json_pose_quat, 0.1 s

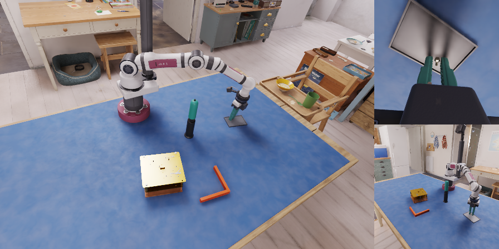R 280 465 18, -11 -2 -99, 22 -98 0, 12. Camera 864 -286 812, -57 43 -70, 51 85 11
{"arm": {"position": [0.280, 0.465, 0.018], "rotation": [0.004, 0.992, 0.110, -0.054], "gripper": 0.012}}

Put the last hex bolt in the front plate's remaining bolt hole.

{"arm": {"position": [0.280, 0.465, 0.017], "rotation": [0.002, 0.993, 0.111, -0.051]}}
